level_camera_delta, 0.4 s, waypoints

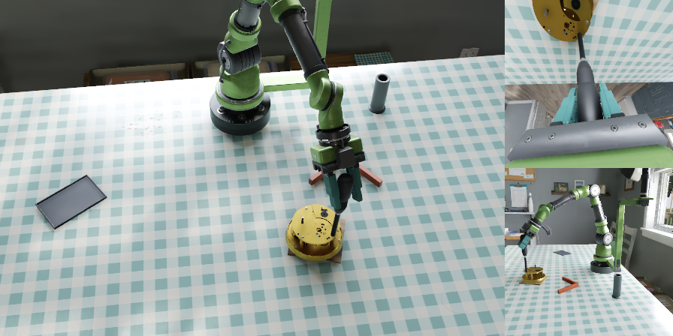R 188 997 766, 22 82 -53, 92 1 39, 39. Camera 1974, 0 76 65, 100 0 0

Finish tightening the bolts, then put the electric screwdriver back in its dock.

R502483507500500500490
